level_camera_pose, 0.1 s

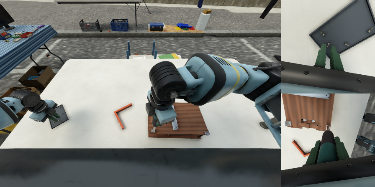R 65 376 170, 2 100 0, 31 0 -95, 33. L -514 575 261, 0 100 -1, 15 1 99, 11. Base. Camera 615, 0 78 62, 100 0 0
R516594293502600500531500405033 L371644315500600499515501599011 B500500500

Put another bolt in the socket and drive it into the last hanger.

R516593293502600500531500405000
